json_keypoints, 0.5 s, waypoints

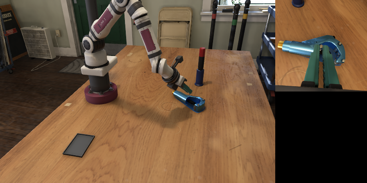R 444 9 83, 43 57 -70, 83 -55 7, 6. Camera 508 -885 581, -29 82 -49, 95 30 -5
{"arm": {"points": [392.2, -59.1, 167.0, 432.7, 16.1, 81.7, 454.6, 1.7, 83.5]}}

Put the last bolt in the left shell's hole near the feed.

{"arm": {"points": [395.8, -30.4, 145.4, 443.7, 47.1, 66.6, 459.5, 34.7, 66.6]}}
